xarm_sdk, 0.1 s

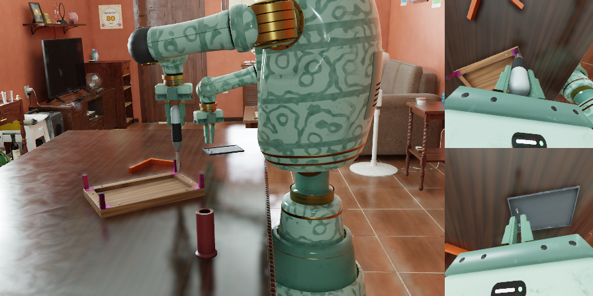R 482 -376 47, -1 1 -100, -73 -68 0, 9. L 443 -24 196, 1 -2 -100, -95 -30 0, 32. Base. Camera -227 1250 483, 36 -90 -26, -93 -37 -3
right.set_servo_cartesian([482.4, -376.0, 47.4, -179.7, 0.8, -46.9])
right.set_gripper_position(73)
left.set_servo_cartesian([442.9, -23.6, 195.5, -179.9, -1.5, -72.6])
left.set_gripper_position(248)
base.move(0.0, 0.0, 0.0)

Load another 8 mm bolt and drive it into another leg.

right.set_servo_cartesian([482.8, -376.1, 47.0, -179.8, 0.9, -46.9])
right.set_gripper_position(75)
left.set_servo_cartesian([443.0, -23.3, 190.4, -180.1, -1.7, -72.5])
left.set_gripper_position(174)
base.move(0.0, -0.1, 0.0)
